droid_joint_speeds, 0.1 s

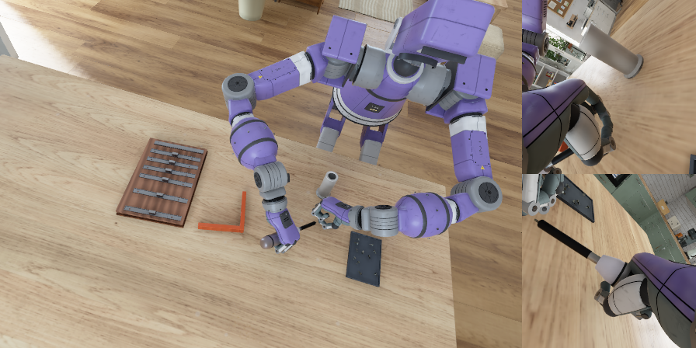R joints 100 55 -73 96 75 -45 -24, 613 -200 27, 27 -12 -95, 53 85 5, 0, tips 35 62 104, 20 36 70, 5 36 70, -9 32 65. L joints 102 21 -81 86 110 -57 -89, 482 -100 11, 20 -35 -91, 67 73 -13, 0, tips 16 -42 106, 20 -50 108, 6 -44 69, -10 -41 61. Torso joints 300. Base. Camera 1021 -255 902, -59 -5 -81, -26 96 13

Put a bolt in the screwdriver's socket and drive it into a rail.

[0.03, 0.00, 0.02, -0.06, 0.09, -0.03, -0.10, 1.00, 0.000, 0.000, 0.000, 0.000, 0.000, 0.000, 0.000, 0.000, 0.000, 0.000, 0.000, 0.000, 0.08, -0.04, 0.06, -0.14, 0.17, -0.33, -0.18, 1.00, 0.000, 0.000, 0.000, 0.000, 0.000, 0.000, 0.000, 0.000, 0.000, 0.000, 0.000, 0.000, 0.000, 0.000, 0.000, 0.00]
